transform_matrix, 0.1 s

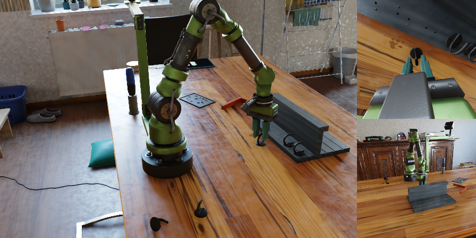R 348 35 801, 0 0 -100, 62 -78 0, 24. Camera -171 -1057 1447, 18 88 -44, 97 -22 -4
matrix: 0.784 0.621 -0.001 0.348 0.621 -0.784 -0.002 0.035 -0.002 0.001 -1.000 0.801; gripper: 0.024

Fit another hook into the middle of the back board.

matrix: 0.784 0.621 0.000 0.348 0.621 -0.784 -0.002 0.035 -0.001 0.001 -1.000 0.801; gripper: 0.000
